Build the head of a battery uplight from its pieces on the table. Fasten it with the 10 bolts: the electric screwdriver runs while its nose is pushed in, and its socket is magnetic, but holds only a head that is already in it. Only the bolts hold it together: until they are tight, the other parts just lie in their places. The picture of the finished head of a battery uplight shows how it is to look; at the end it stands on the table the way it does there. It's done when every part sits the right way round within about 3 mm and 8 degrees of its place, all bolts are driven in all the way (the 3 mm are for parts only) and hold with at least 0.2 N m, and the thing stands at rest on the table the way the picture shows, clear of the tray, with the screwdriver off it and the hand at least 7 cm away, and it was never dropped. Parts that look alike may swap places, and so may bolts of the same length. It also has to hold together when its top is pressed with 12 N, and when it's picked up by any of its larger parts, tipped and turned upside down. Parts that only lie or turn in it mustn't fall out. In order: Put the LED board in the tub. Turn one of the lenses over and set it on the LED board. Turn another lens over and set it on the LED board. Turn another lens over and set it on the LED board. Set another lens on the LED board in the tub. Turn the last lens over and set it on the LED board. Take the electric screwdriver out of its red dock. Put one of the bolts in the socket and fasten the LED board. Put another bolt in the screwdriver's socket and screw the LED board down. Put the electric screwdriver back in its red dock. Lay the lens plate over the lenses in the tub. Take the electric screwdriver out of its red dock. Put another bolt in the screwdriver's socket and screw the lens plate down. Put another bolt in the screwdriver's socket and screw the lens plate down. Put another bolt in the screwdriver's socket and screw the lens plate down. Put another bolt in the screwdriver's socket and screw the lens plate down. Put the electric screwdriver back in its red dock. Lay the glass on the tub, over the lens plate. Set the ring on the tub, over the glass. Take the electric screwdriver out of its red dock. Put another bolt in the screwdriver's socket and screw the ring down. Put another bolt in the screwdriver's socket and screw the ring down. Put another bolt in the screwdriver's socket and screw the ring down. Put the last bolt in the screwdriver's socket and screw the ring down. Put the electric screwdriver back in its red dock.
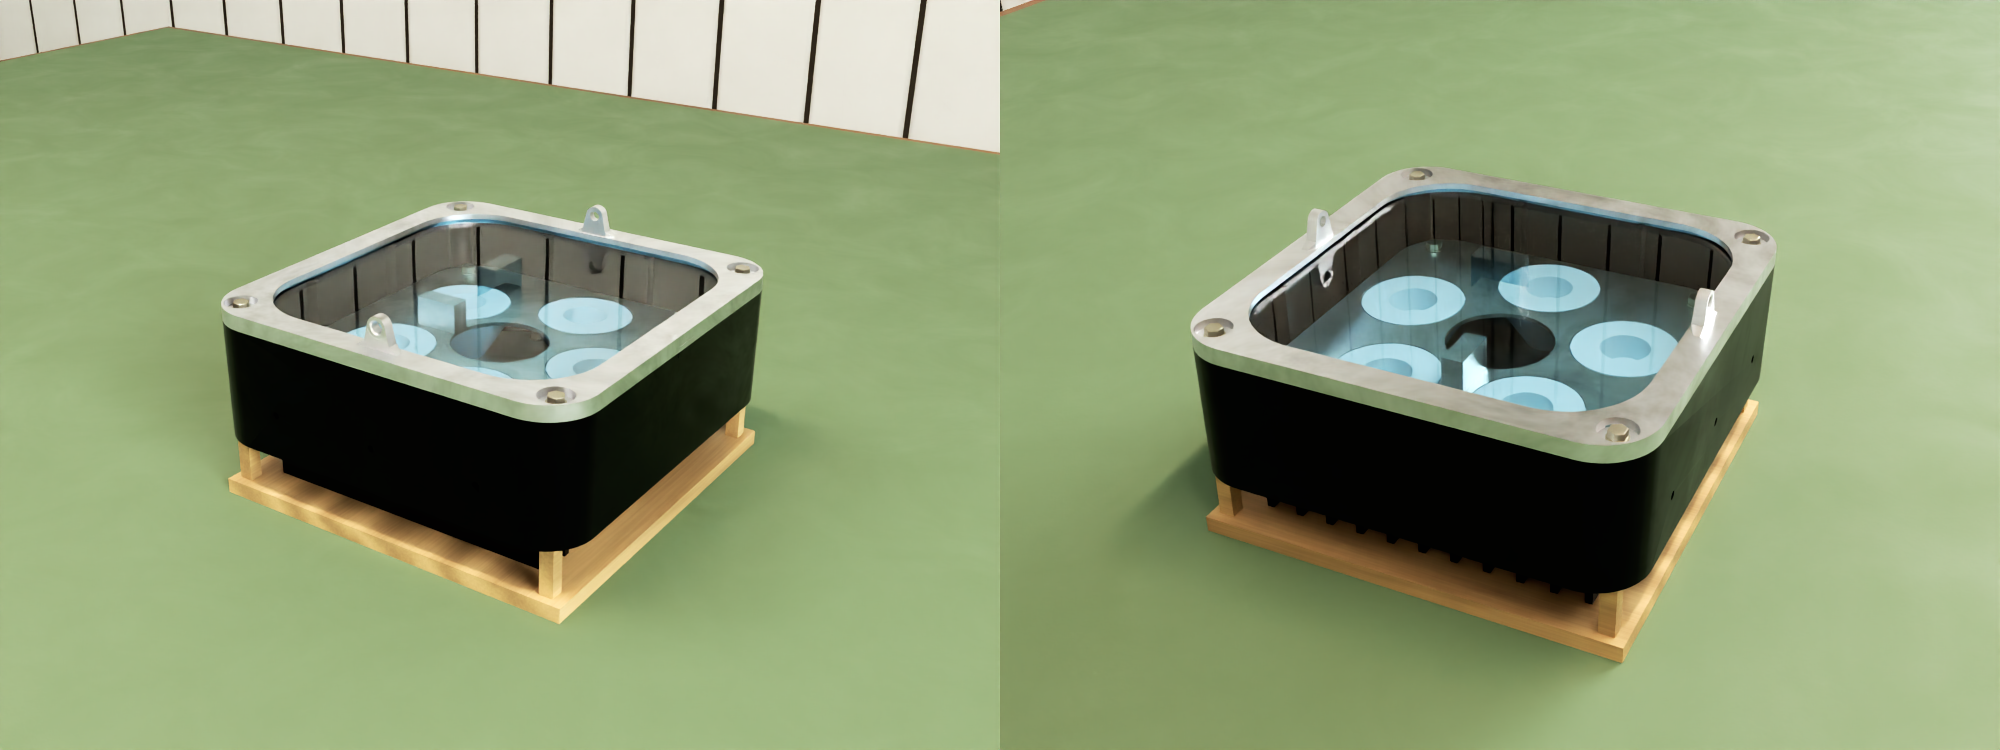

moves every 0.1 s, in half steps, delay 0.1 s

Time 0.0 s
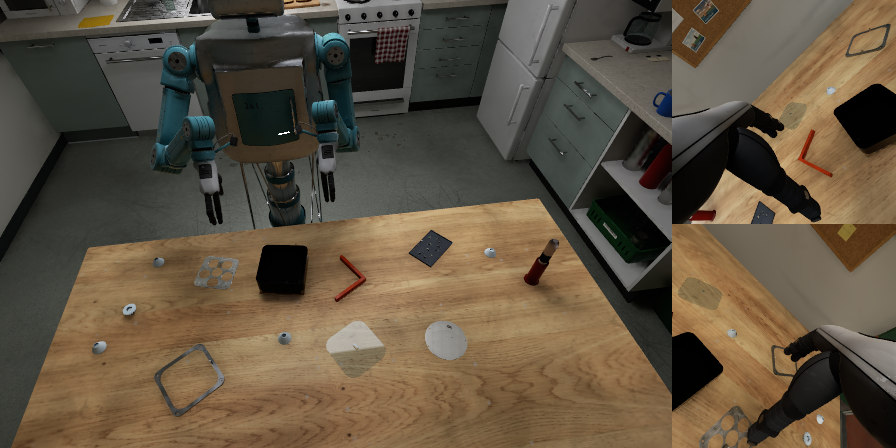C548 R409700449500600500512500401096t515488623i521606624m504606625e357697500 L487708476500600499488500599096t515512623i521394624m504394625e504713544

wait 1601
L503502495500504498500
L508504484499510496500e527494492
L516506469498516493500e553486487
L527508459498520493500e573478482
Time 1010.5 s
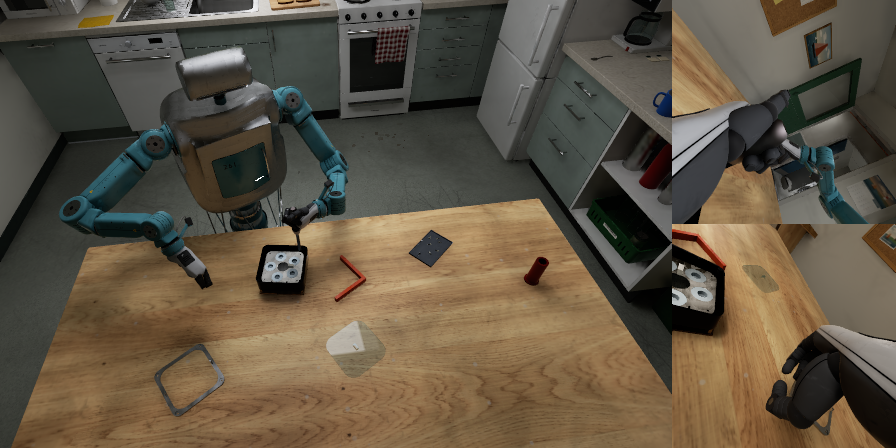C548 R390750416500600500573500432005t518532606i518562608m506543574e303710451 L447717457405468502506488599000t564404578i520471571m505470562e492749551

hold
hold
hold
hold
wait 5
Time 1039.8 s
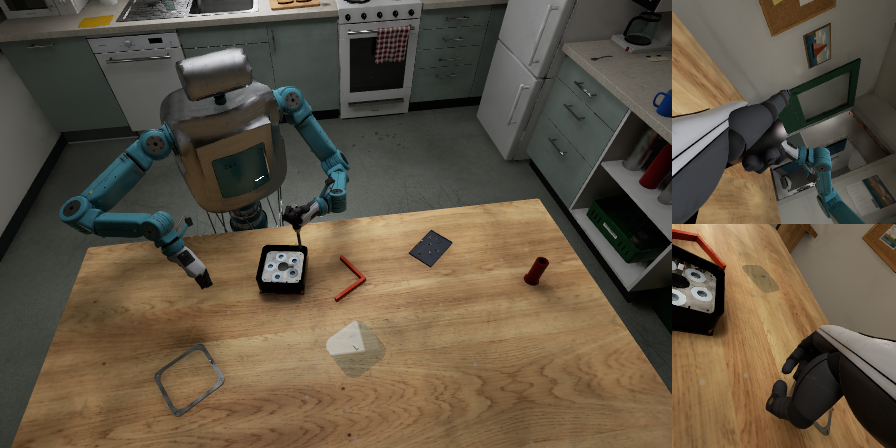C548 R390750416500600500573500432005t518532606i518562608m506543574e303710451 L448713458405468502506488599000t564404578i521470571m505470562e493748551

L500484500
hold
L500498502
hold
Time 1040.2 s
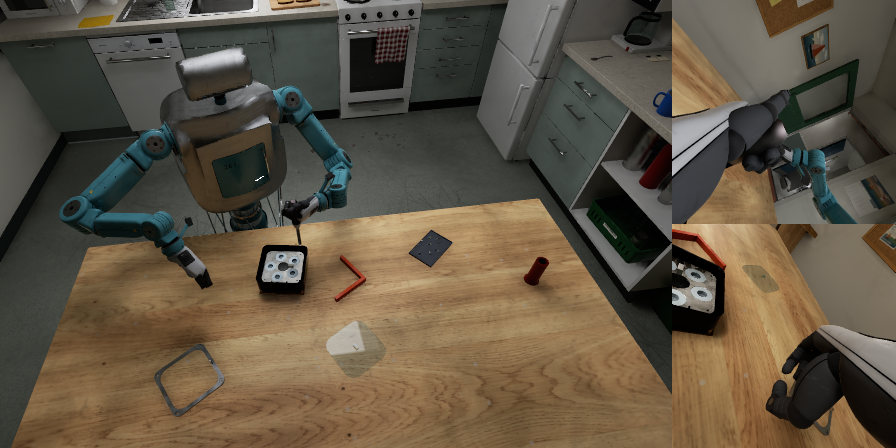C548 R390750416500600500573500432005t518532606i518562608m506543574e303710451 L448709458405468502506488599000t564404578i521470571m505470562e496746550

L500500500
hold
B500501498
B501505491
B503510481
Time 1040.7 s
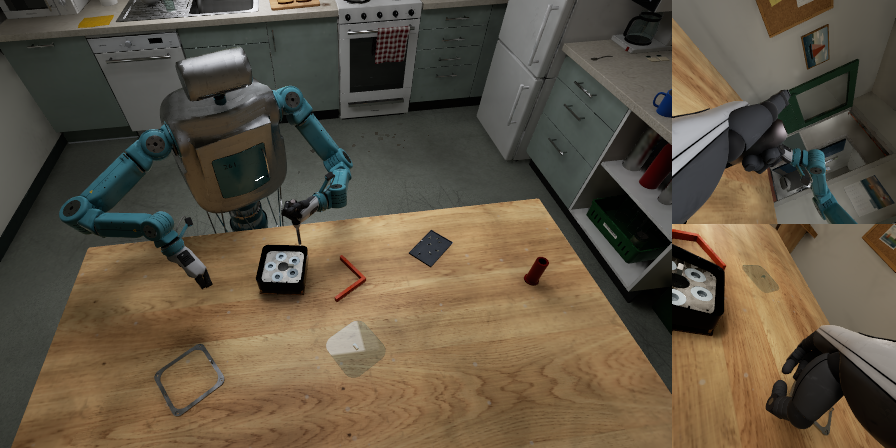C548 R390750416500600501573500432005t518532606i518562608m506543574e303710451 L448709458405468503507488599000t564404578i521470571m505470562e496746550

B504516471
B505522461
B507526452
B508530445
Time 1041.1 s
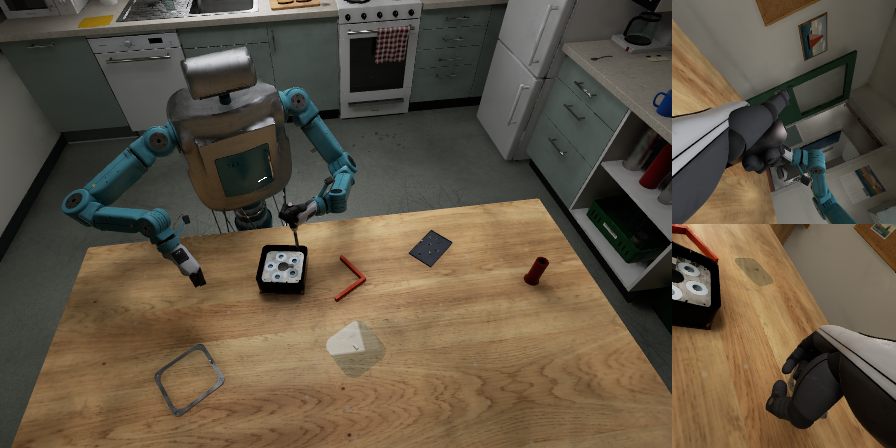C548 R385750418500600501567500426005t518532606i518562608m506543574e301710461 L446709455406468511515488598000t564404578i521470571m505470562e501746543

B509534438
B510537432
B512539428
B512541425
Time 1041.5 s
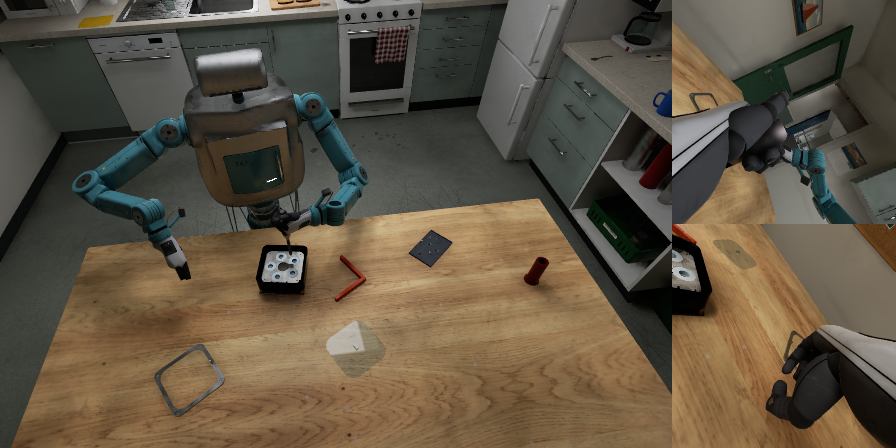C548 R374750426500600500552500414005t518532606i518562608m506543574e299710483 L441709450410468529534489593000t564404578i521470571m505470562e512746526

B512541423
B512541423
B512541424
B512539427
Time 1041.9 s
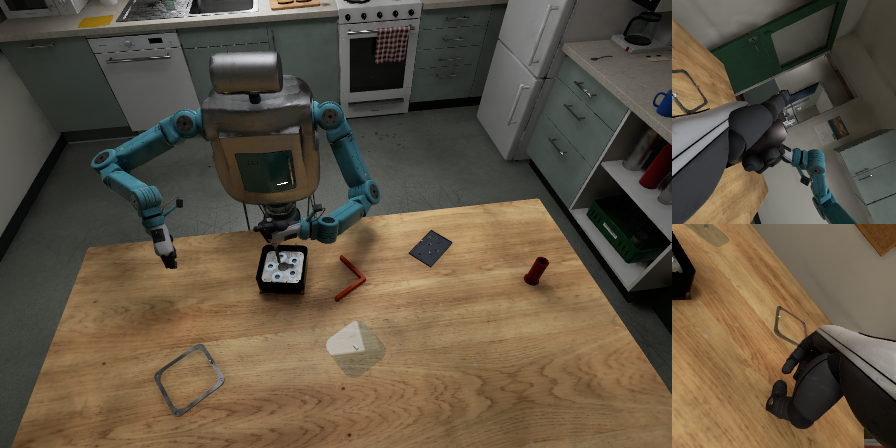C548 R362750437501600500530500405005t518532606i518562608m506543574e303710511 L433709445419468549555489583000t564404578i521470571m505470562e520746501

B511537431
B510534437
B508531443
B507527451
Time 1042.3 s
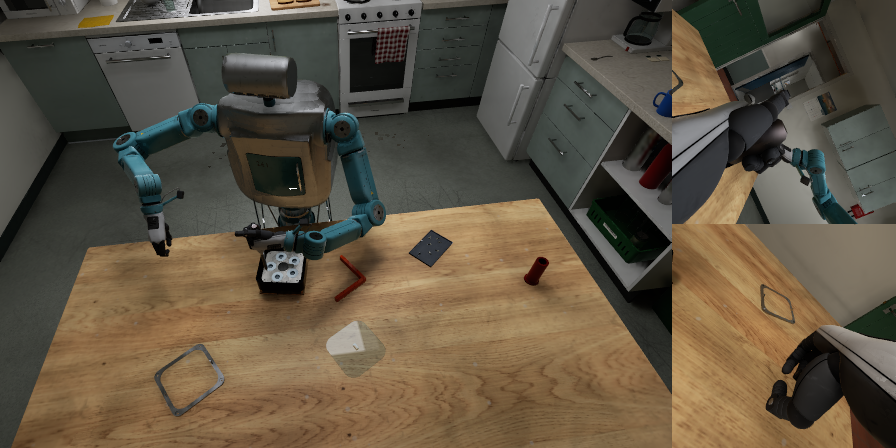C548 R354750450501600500508500400005t518532606i518562608m506543574e312710535 L425709442432468566572489569000t564404578i521470571m505470562e522746478

B506522459
B504517468
B502511479
B501506489
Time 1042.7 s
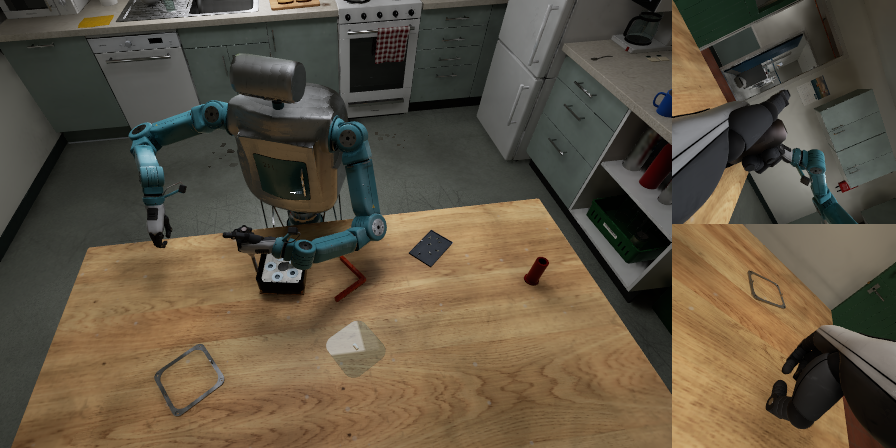C548 R350750458501600500495500400005t518532606i518562608m506543574e321710548 L420709441441468574580488559000t564404578i521470571m505470562e521746464

hold
hold
hold
hold
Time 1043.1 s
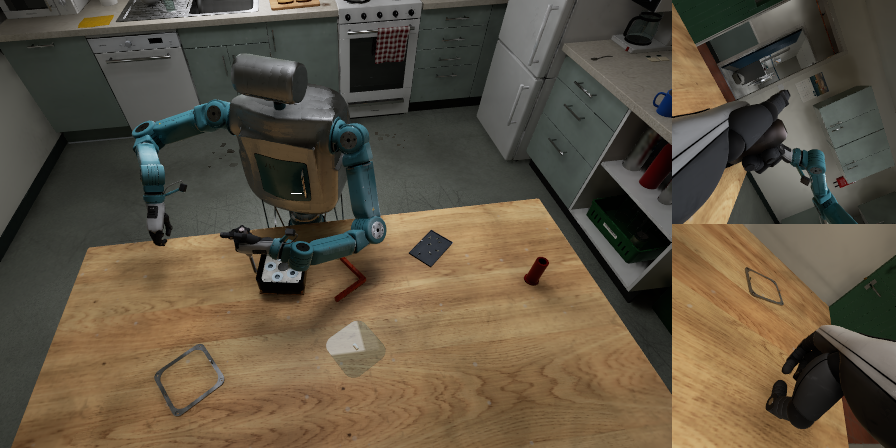C548 R350750460500600500493500400005t518532606i518562608m506543574e322710550 L419709441442468575581488557000t564404578i521470571m505470562e521746462

hold
hold
hold
hold
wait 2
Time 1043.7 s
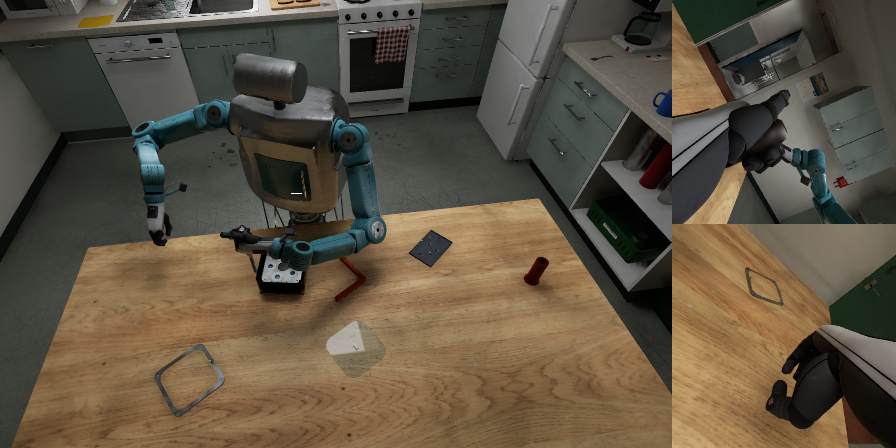C548 R350750460500600500493500400005t518532606i518562608m506543574e322710550 L419709441442468575581488557000t564404578i521470571m505470562e521746462

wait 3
L507498504500506500500
L516498508500512500500
L524504510500518500500
L528514511500522500500
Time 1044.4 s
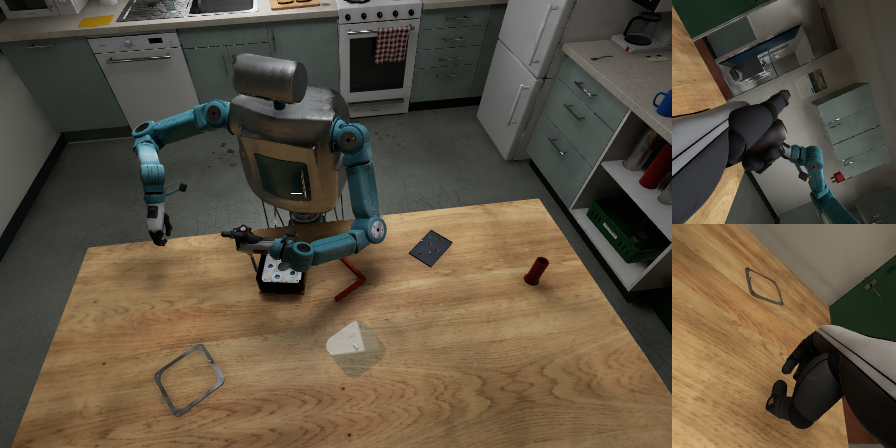C548 R350750460500600500493500400005t518532606i518562608m506543574e322710550 L421709442446467577583488554000t564404578i521470571m505470562e521746462

L521528507500516500500
L509540504
L503540503498502500500
L500528500
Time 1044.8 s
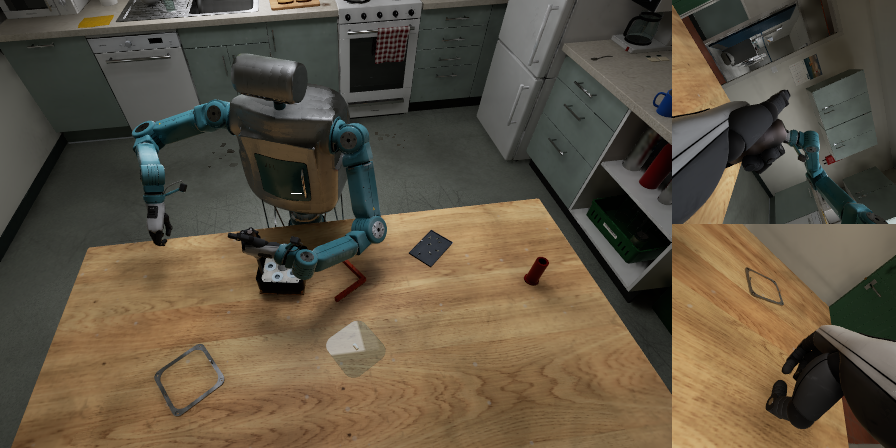C548 R350750460500600500493500400005t518532606i518562608m506543574e322710550 L426715444454467582589488545000t564404578i521470571m505470562e521747463

L500514500
L500506502
hold
hold
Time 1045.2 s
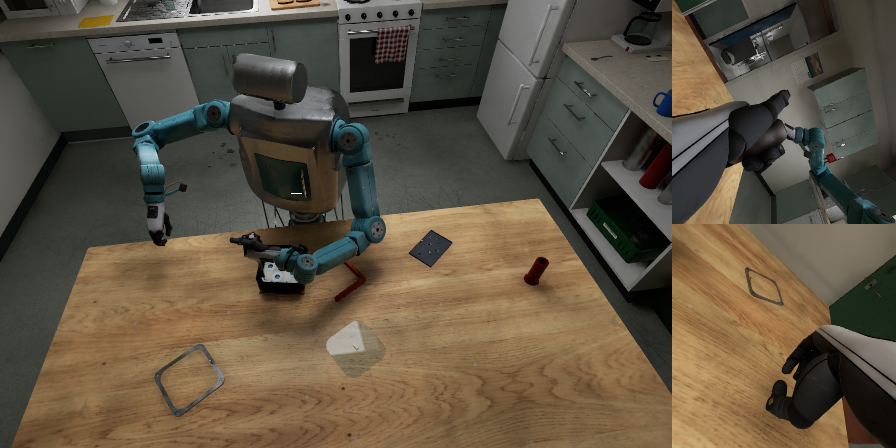C548 R350750460500600500493500400005t518532606i518562608m506543574e322710550 L426719444455467583589488544000t564404578i521470571m505470562e520748465

hold
hold
L500498500
hold
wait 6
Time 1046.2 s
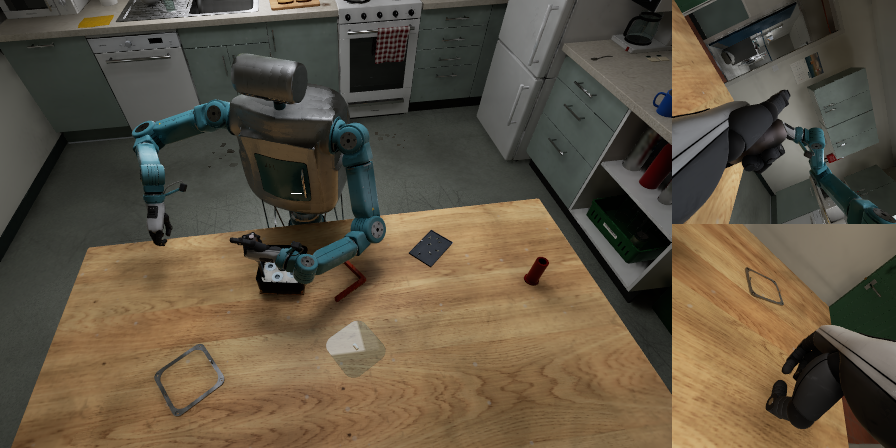C548 R350750460500600500493500400005t518532606i518562608m506543574e322710550 L426719444454467583589488544000t564404578i521470571m505470562e520748465

hold
hold
hold
hold
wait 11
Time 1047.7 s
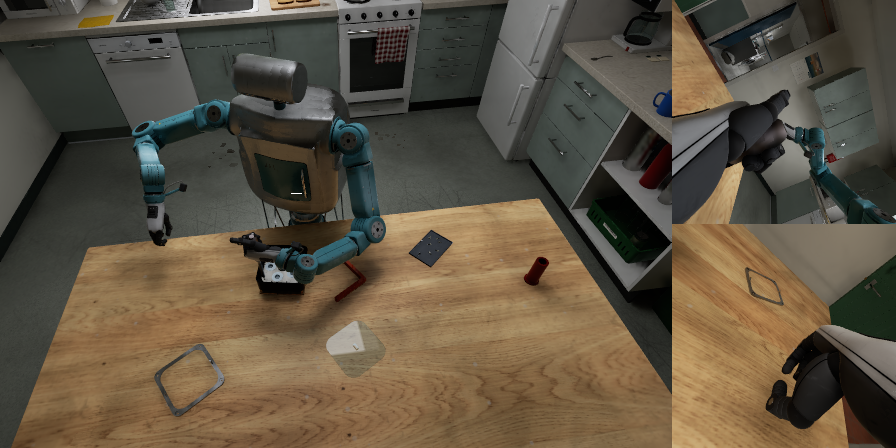C548 R350750460500600500493500400005t518532606i518562608m506543574e322710550 L426719444454467583589488544000t564404578i521470571m505470562e520748465

hold
hold
hold
hold
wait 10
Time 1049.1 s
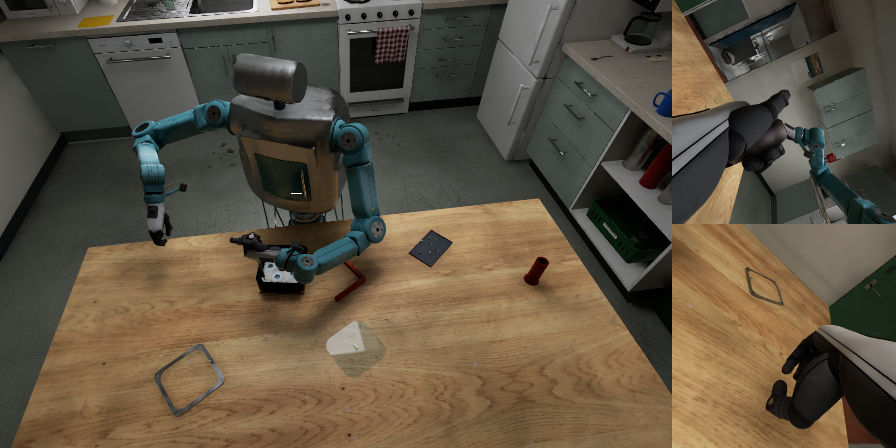C548 R350750460500600500493500400005t518532606i518562608m506543574e322710550 L426719444454467583589488544000t564404578i521470571m505470562e520748465

hold
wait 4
L500502500
L500504498
L500506498
